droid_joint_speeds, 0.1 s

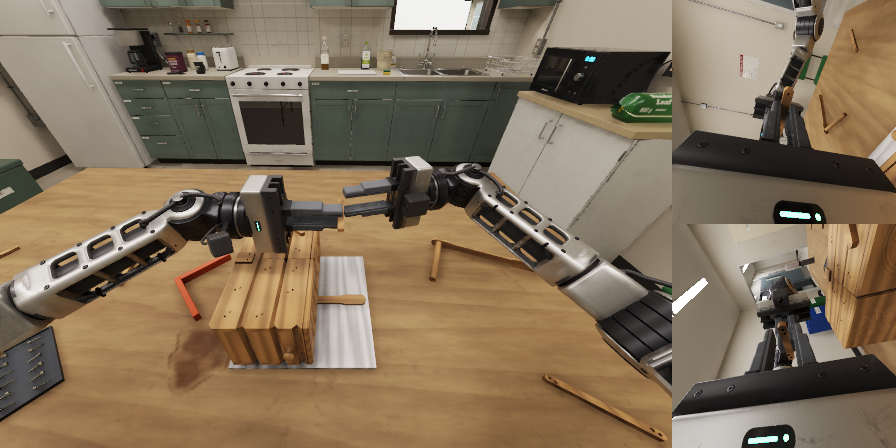R joints 54 32 -48 83 -39 70 15, 453 -15 264, -26 97 0, 0 0 -100, 25. L joints 49 47 -54 110 -39 40 -161, 412 10 265, 1 -100 0, 0 0 -100, 10. Torso joints 354. Base. Camera 126 2 479, 78 2 -62, 2 -100 0

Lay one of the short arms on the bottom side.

[-0.01, 0.18, 0.06, -0.08, 0.02, 0.24, -0.11, 0.77, -0.06, 0.09, 0.17, 0.02, -0.10, 0.16, 0.28, 1.00, 0.003, 0.000, 0.000, 0.00]
